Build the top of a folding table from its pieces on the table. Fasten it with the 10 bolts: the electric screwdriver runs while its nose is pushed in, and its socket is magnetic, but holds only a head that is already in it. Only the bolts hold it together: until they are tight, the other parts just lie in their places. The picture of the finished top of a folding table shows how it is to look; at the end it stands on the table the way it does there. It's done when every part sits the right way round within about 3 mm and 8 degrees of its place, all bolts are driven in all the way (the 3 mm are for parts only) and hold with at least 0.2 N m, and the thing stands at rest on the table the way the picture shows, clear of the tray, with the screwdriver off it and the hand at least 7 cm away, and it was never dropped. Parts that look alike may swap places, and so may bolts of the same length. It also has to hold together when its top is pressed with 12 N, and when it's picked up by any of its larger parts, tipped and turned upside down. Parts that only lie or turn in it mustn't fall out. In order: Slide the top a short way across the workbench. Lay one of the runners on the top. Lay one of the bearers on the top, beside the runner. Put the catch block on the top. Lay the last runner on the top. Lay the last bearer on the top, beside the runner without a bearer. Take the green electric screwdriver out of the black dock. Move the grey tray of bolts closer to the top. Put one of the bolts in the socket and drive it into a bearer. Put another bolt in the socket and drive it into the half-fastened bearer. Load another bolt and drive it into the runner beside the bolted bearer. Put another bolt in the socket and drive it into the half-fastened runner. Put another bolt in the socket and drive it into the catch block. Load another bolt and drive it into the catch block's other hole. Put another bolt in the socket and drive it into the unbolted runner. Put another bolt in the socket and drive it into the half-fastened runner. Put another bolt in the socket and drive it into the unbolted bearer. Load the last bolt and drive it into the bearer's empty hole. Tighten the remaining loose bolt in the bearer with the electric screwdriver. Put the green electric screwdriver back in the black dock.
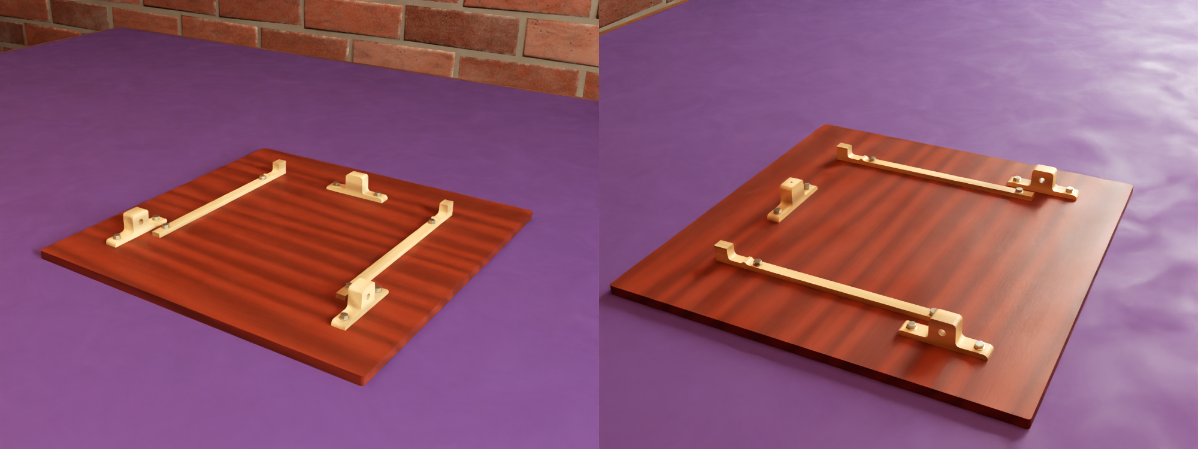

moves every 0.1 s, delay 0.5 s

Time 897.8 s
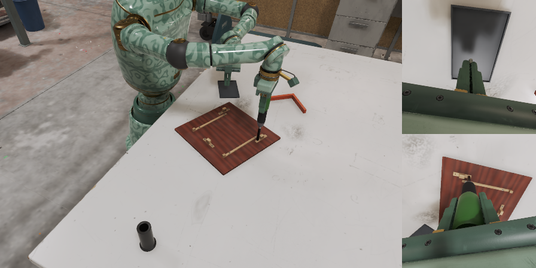C543 R556657454500600500455500411036e484607459 L532690545498600498600502498002e561629612

L512500465493453518500
L513500465494454520500
L513500465495455522500
L512500465497456524500
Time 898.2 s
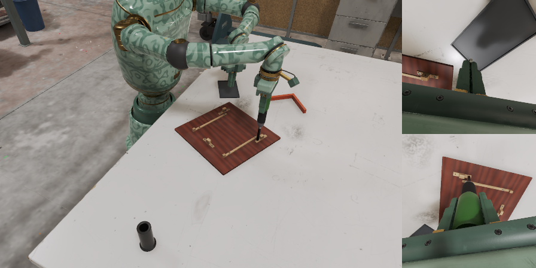C543 R556657454500600500455500411036e484608459 L536687533490598485576517562002e561626611

L511500466498457526500
L511499466498458528500
L511500467499461529500
L511502468500465528500
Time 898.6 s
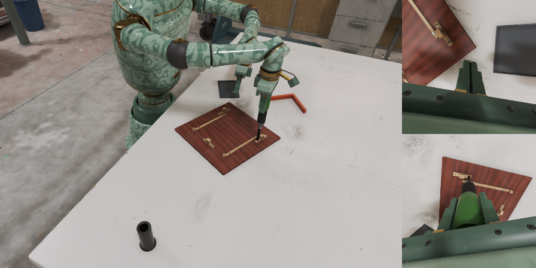C543 R556657454500600500455500411036e484607459 L541687518480592467512536592002e560631609

L508506472500471525500
L506510477500478519500
L502514483500486512500
L499516487500492507500
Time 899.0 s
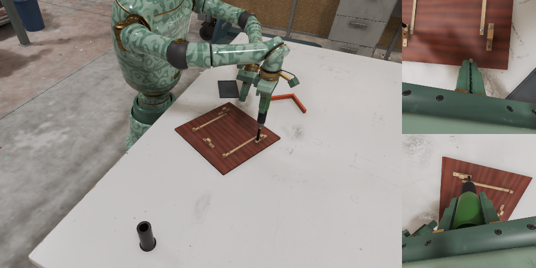C543 R556657453500600500455500411036e484607459 L545687504472582450443528577002e557635604

L498516492
L498515496
L499511498
L500506499
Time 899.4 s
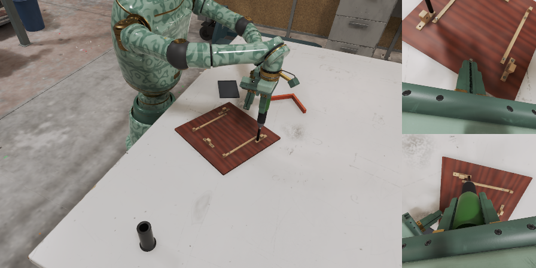C543 R556657453500600500455500411036e484607459 L548689492468572439413503549002e554641598

L500503500
hold
hold
hold
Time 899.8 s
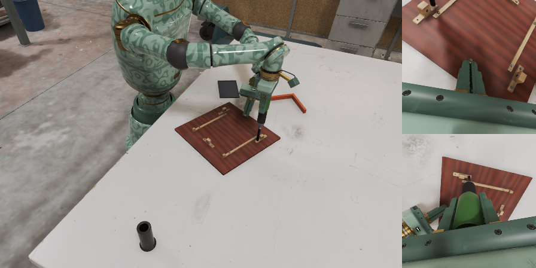C543 R556657453500600500455500411036e484607459 L548696489467571437411499545002e550645594

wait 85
R500501500
R500500500
R499496501
R499491501500500499500
R497483503501500498500
R494476505503500498500
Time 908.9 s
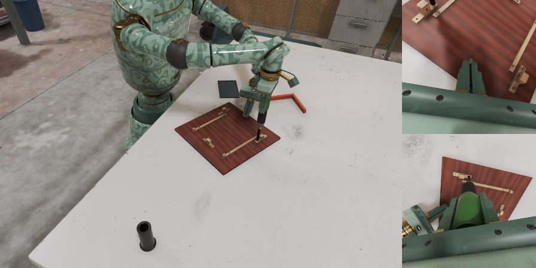C543 R556657454500600500455500411036e484607459 L548696489468570437411499545002e550646594

R490476508506500497500 L500503501500500500500
R486477512509500495500 L500501501499500500500
R480480517513500493500 L500498501498500501500
R475482520516500492500 L500495501497500502500
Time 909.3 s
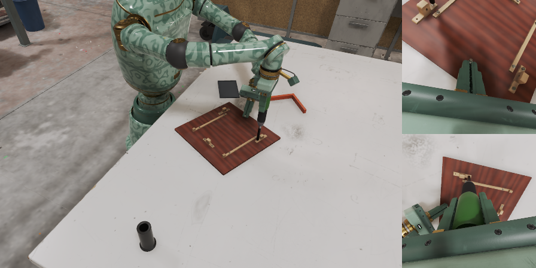C543 R556655454501600500455500411036e484607459 L548696489467570437411499545002e550646594

R474485522517500493500 L500490501495500503500
R476489522516499493500 L499487501493500503500
R482492519514499494500 L499486501492500504500
R486496514510500496500 L500486501492500504500
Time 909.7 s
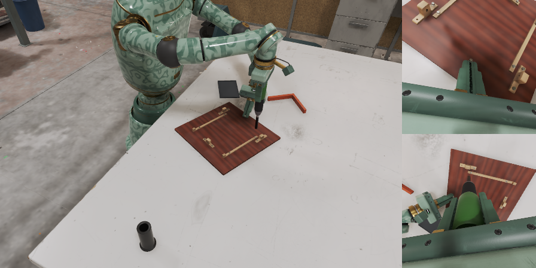C543 R551646458507599510456512411036e477603454 L548696489467569436411499545002e550646594

R492498510506500498500 L500487501493500503500
R497499506503500499500 L500490501495500502500
R499500503502500499500 L500493501496500502500
L500495500
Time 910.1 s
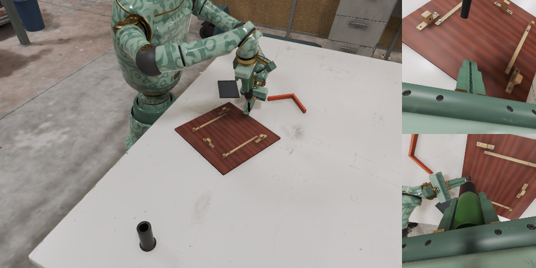C543 R541641466518593532459537417036e462605445 L548692489464563431411499545002e550648597

L499498500499500501500
hold
hold
hold
